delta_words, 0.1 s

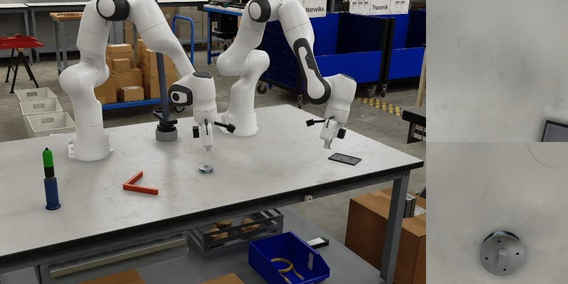R -13 649 1755, 8 100 3, 5 3 -100, 13. L 465 674 1847, -22 97 -9, 47 19 86, 2. Camera 749, 0 34 94, 100 -1 0

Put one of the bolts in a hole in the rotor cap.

R right 6 up 32 away 3 tipaway 1 ccw 8 tipright 5 L left 25 up 5 near 4 tipnear 4 cw 7 tipleft 3 close 2
